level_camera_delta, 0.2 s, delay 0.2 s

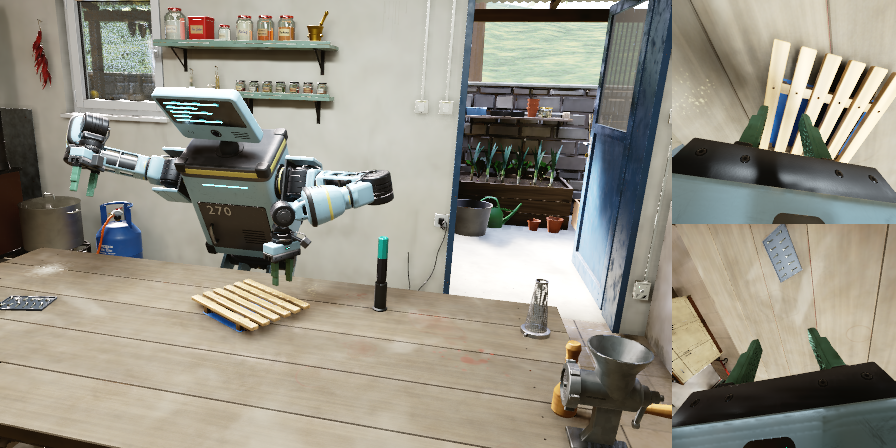R -775 343 1586, -9 91 -39, 21 41 89, 65. L -149 589 1508, 0 100 -1, -68 0 -74, 44. Base. Camera 691, 1 26 97, 100 -3 0

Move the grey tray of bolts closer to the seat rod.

R461552479511494499545 L500500500
